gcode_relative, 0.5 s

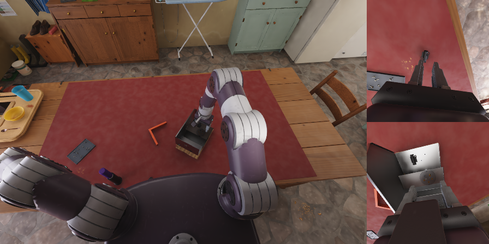R 481 -183 895, 0 1 -100, -62 -78 -1, 62. L 282 576 817, 0 0 -100, -77 64 0, 24. Base. Camera 12 -7 1711, 53 -7 -84, -13 -99 0

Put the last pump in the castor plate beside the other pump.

T2 G91 G1 X7.8 Y-8.3 Z-34.7 A0.3 B0.1 C-0.7 S24.1
